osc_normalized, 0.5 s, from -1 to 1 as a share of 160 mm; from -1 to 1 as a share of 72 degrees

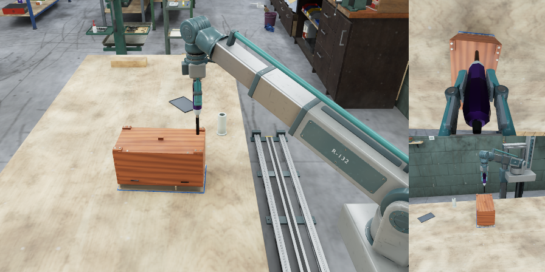R 539 -481 344, -2 0 -100, -6 100 0, 29. Base. Camera 537 599 899, -2 -84 -55, -100 2 0

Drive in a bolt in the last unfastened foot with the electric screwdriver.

[0.018, -0.290, 0.000, 0.003, 0.001, 0.000, 1.00, 0.000, 0.000, 0.000]
